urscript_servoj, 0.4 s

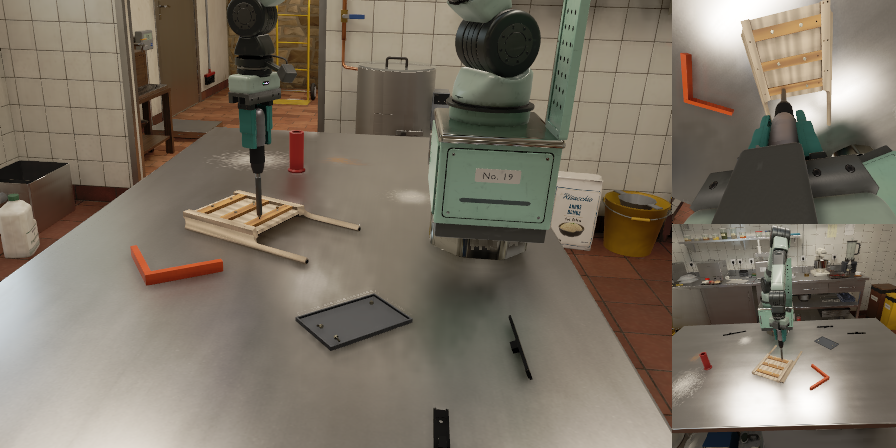R joints -25 35 -21 113 21 36 16, 436 42 194, -1 0 -100, -43 -90 0, 34. Camera 167 1158 469, 9 -93 -36, -99 -11 3
servoj([-0.4442, 0.6101, -0.3632, 1.9707, 0.3662, 0.6319, 0.2860])
rq_move(162)

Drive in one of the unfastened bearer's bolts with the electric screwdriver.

servoj([-0.4438, 0.6254, -0.3576, 1.9768, 0.3718, 0.6051, 0.2841])
rq_move(255)
